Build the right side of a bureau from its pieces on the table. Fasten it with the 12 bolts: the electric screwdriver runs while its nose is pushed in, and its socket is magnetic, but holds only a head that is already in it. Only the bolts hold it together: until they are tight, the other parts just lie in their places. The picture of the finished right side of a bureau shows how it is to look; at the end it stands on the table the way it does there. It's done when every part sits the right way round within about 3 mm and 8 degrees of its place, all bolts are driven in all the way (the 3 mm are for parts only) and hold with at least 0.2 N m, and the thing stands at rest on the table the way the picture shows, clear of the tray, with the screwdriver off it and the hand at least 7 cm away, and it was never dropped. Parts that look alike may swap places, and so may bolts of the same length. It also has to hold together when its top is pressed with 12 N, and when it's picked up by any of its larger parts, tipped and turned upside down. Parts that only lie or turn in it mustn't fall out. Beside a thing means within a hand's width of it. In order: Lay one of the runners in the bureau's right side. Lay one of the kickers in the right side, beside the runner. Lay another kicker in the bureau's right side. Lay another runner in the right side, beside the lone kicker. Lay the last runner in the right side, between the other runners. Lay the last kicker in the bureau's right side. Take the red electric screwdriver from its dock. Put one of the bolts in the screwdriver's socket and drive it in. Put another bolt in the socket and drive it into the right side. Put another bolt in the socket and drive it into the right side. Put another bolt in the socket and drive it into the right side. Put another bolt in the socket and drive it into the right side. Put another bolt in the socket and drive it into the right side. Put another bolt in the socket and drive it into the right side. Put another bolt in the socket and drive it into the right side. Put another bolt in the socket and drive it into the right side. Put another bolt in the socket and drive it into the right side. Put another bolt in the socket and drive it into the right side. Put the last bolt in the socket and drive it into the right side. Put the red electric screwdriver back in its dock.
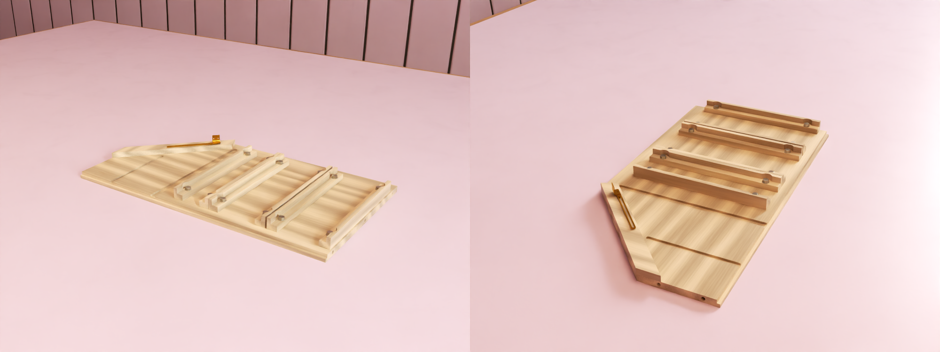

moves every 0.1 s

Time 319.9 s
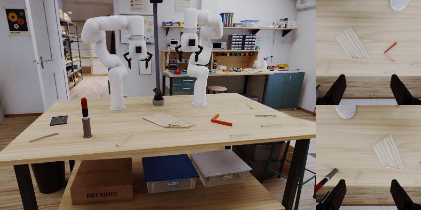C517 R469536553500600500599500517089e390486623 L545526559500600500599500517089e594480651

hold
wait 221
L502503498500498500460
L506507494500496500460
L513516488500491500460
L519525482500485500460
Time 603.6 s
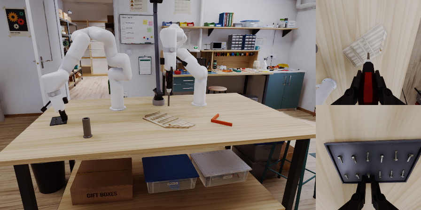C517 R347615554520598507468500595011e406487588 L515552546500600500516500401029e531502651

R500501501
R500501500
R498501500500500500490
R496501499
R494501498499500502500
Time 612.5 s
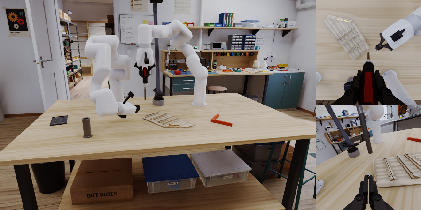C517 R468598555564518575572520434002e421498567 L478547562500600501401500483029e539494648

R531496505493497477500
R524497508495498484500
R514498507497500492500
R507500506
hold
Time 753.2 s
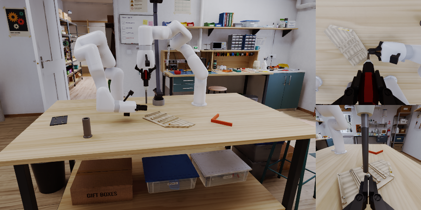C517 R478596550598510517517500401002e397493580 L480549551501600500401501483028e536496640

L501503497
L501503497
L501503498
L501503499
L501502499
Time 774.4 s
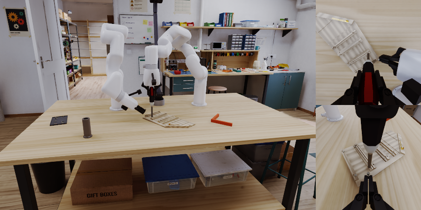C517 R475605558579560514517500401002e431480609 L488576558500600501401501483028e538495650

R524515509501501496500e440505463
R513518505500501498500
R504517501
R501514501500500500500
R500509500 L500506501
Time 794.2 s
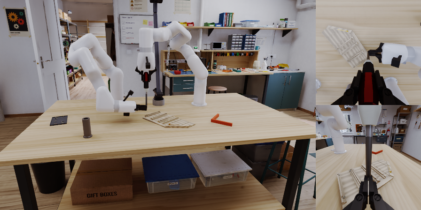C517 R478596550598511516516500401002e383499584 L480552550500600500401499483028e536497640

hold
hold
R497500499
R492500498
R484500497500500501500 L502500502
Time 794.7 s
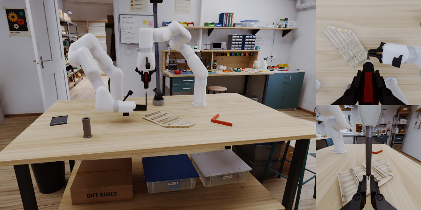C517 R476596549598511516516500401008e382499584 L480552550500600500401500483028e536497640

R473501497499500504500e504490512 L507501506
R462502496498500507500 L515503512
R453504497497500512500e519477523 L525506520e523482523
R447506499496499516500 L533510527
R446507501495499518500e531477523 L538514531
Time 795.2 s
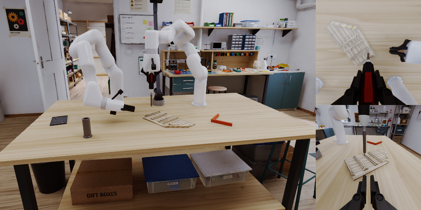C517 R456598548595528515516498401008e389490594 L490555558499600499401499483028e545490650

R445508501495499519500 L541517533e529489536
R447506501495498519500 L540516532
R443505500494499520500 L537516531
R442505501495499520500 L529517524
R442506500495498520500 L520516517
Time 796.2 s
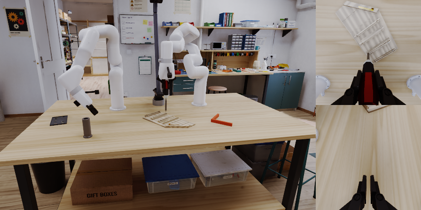C517 R396604549554584507523493403008e411480607 L512569575500600500401500483028e556489671

R443504499496498520500
R443505500495499521500
R443506500495499521500
R442506500496498521500
R441506499496498520500e488502500
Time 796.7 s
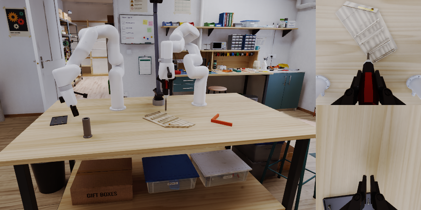C517 R365606549521598501528495404008e409480608 L512569575500600500401500483028e556489671

R443505499496498520500
R444505499496498520500
R446504499496498519500
R451504499496499518500
R465502499497499514500
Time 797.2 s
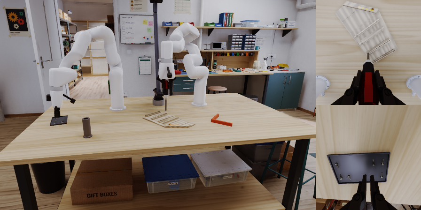C517 R336608549487599495531499405008e400482608 L512569575500600500401500483028e556489671

R479502499498499509500
R490501498
hold
hold
hold
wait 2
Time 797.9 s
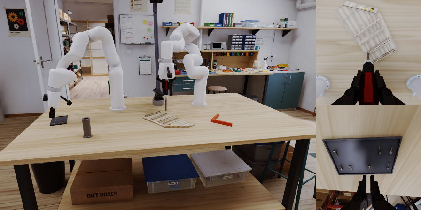C517 R331609549480598493532500405008e397483608 L512569575500600500401500483028e556489671

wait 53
R500501500
R500504500500501500500 L500501500
R500508500500502500500 L500503499
R499511500500502500500 L501505499
R499512500500502500500 L501505499
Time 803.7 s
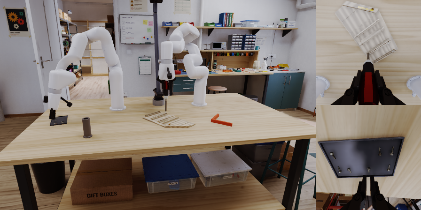C517 R330612549480598493530500405008e394485607 L512570575500600500401500483028e556489671

R500510500e490504500 L500504500
R501505499500500500503 L500503500
R500503500500500500503 L500503499
R501502500500500500503
R500502500500500500497 L499501500
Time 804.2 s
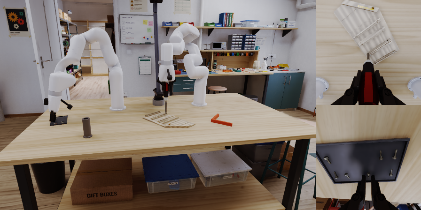C517 R331615549480598494529500404011e391486607 L512572575500600500401500483028e556489670

R500501500
R501501500 L500501500
L502500500
R503501501
R505500501 L501500501
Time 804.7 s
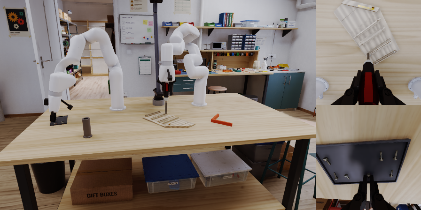C517 R331615549479598494529500404006e391486607 L512573575499600500401499483028e556489670

R507501502501500497500 L499499500
R507501501502500495500 L498499500e497502501
R503501501502501495500 L499499499
R501501500502500494500
R499502501503500491500 L502500500
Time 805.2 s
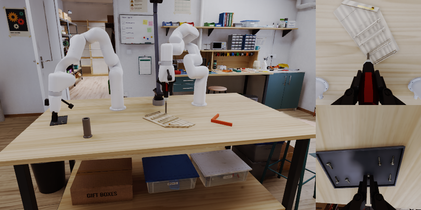C517 R333616549487599496529500404006e391486608 L512573575500600500401500484028e555489670

R499502500503500489500
R500502500502500492500 L500500501
R500501500501500497494 L498499501
R500501500
L499500500
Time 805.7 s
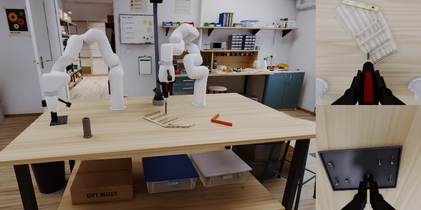C517 R333616549498600499529500404003e387488609 L512573575500600500401500484028e555490671

L500500499
hold
hold
hold
hold
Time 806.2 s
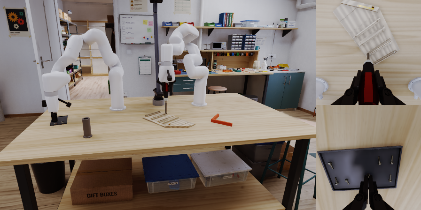C517 R333616549498600499529500404002e387488609 L512573575500600500401500483028e555489670

hold
hold
hold
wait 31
R500498500 L500501500
R500495500 L501503500
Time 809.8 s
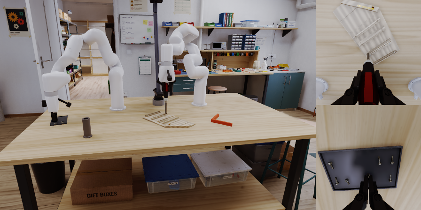C517 R333616550498600500529500404002e387488609 L512574575500600500401500483028e555489670

R502488499500500499500 L501505500
R506482500500500498500 L500505500
R516481498500501496500 L500505500
R530486496502501492500 L500507501
R544492494503501488500
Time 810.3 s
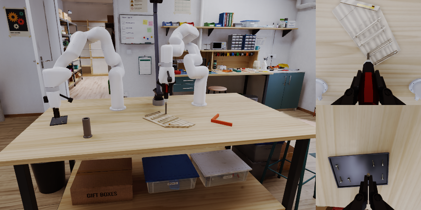C517 R340609549504600500528499404002e394484610 L512575575500600500401500483028e555489669

R552496494503501486500e516495496 L500506501
R556498494503501485500
R557498494503501485500
R557498496503501485500
R557498497502501485500
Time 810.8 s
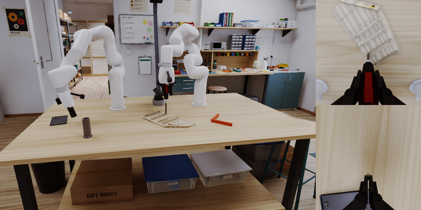C517 R369607546528596505526497404002e402482609 L512576575500600501401500483028e555489669

R557499499502502486500e514497496
R557499501503501488500
R559499504503501489500
R557499507502501491500 L500505501
R555499508502501491500
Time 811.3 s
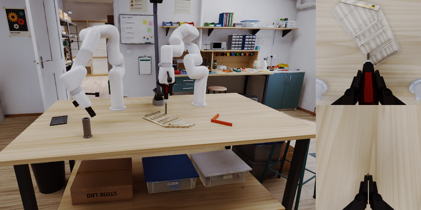C517 R399606547547588508523497403002e414480606 L512576575500600500401500483028e555489669

R555497508502501491500e537499499
R554497508502502491500
R553497506502502492500 L501505501
R554499507502501492500e524502505
R555500507502501492500
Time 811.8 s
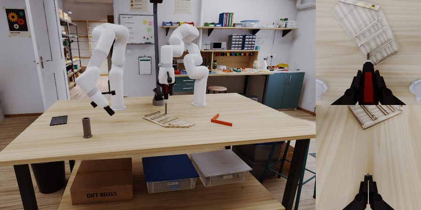C517 R428605550559580511521497402002e432480607 L512576575500600501401500483028e555489669

R555500510502501492500
R554500510501501493500e525504514 L500505500
R554500513501501495500
R552500516501502497500e530508527 L501505501
R551500519501502498500
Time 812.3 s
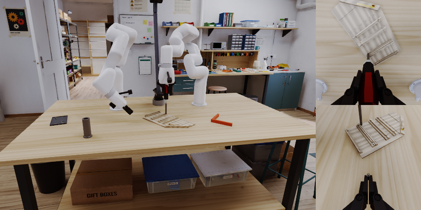C517 R456605556567574512519498402002e446483616 L512576574500600501401500483028e555489668

R552499522501501498500
R552498522501501497500e515512544 L500505501
R552498521
R546501519501501498500
R537505514
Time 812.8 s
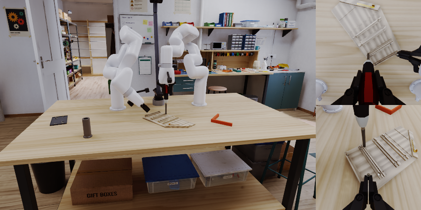C517 R483605566569572512517500402002e454489637 L512576575500600501401500483028e555489668

R525513510501501499500e495496493 L501505501
R514517504
R504517501
R503513500 L500505501
R501509500
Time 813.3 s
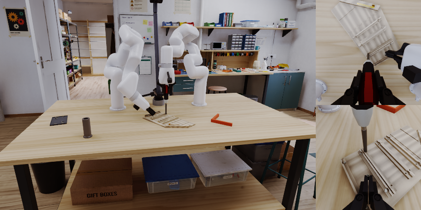C517 R490612569570571512517501401002e454487629 L512577575500600500401500483028e555489669

R500506499 L500505501
R499504499
R500503499
hold
hold
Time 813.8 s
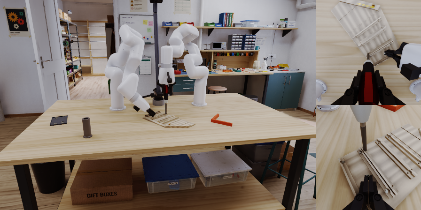C517 R490614569570570512517501401002e455487626 L512577575500600500401500483028e555489669

hold
hold
hold
hold
hold
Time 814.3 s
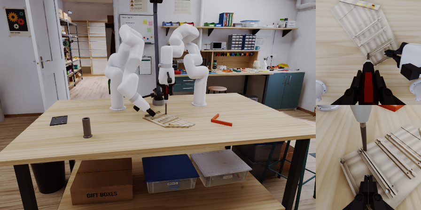C517 R490614569570570512517501401002e455487626 L512577575500600500401500483028e555489669

hold
L500503501
L500501501
L500499501
L500498501
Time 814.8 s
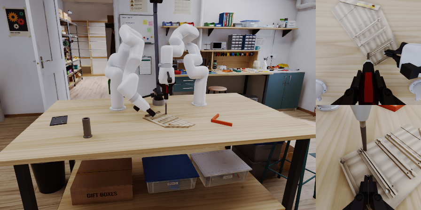C517 R490614569570570512517501401002e455487626 L512576575500600500401500483028e555489669

hold
hold
L499500500
hold
hold
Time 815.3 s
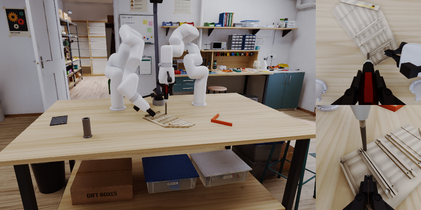C517 R490614569570571512517501401002e455487626 L512576575500600500401500483028e555489669

hold
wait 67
L500499500
L500498500
L500493500
L500484499
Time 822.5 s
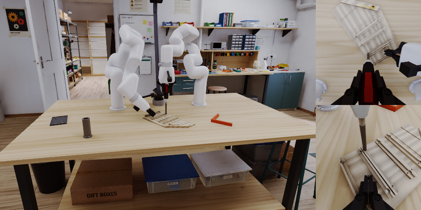C517 R490614569570570512517501401002e455487626 L512574575500600500401500484028e555489670

R500501499 L500477499
R500499500499500500500 L500476499
R499492499499500499500 L499479500
R497481498500500497500 L499486499
R495471495502500494500 L498492497
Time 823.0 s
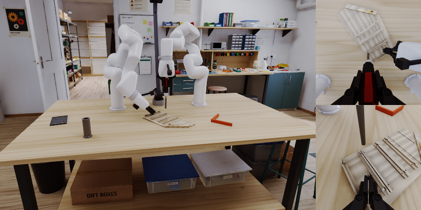C517 R489608568572569512516499401002e453487630 L512565575500600500401500483028e556489671

R493463493503500490500 L492492493e496498491
R491456490503500486500 L482487486
R489452488503499484500 L471483479
R489454487504499483500 L464480473e491494461
R488462484504499483500 L460477472
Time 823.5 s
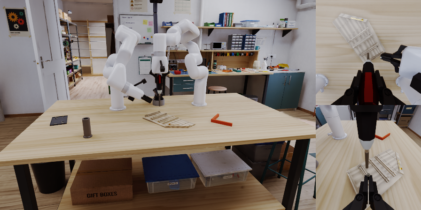C517 R484586562586549514516500401002e450486633 L498557565500600500401501483028e553487658

R486475483504499482500e462480449 L459476472
R484497481504499482500 L460475470499500501500
R484517481503499483500 L464479473
R486528481502500484500e378518415 L473489479
R489531483502500487500 L483498486
